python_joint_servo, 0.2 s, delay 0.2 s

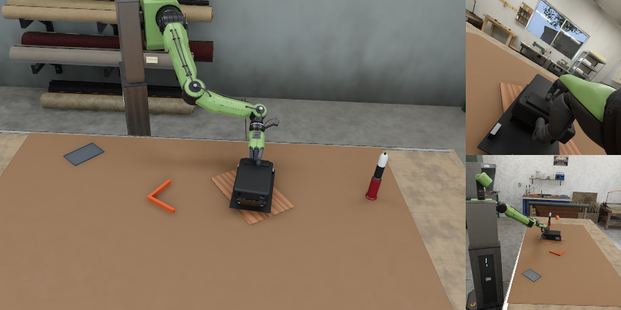R joints 0 57 68 -86 105, 310 -729 853, -8 -36 -93, -39 -85 36, 26, tips 17 19 108, 17 75 108, 6 45 63, -11 43 56. Torso joints 712. Base. Camera -242 -2026 1953, 26 76 -60, 96 -29 4
arm.servo_j([0.006, 0.989, 1.188, -1.493, 1.840])
arm.gripper.move(0.026)
arm.move_thumb(0.017, 0.019, 0.108)
arm.move_index(0.017, 0.075, 0.108)
arm.move_middle(0.006, 0.045, 0.063)
arm.move_ring(-0.011, 0.043, 0.056)
torso.move(0.712)
base.move(0.000, 0.000, 0.000)

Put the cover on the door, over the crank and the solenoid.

arm.servo_j([0.001, 0.995, 1.199, -1.507, 1.836])
arm.gripper.move(0.011)
arm.move_thumb(0.018, 0.040, 0.102)
arm.move_index(0.020, 0.055, 0.097)
arm.move_middle(0.006, 0.044, 0.063)
arm.move_ring(-0.010, 0.042, 0.056)
torso.move(0.677)
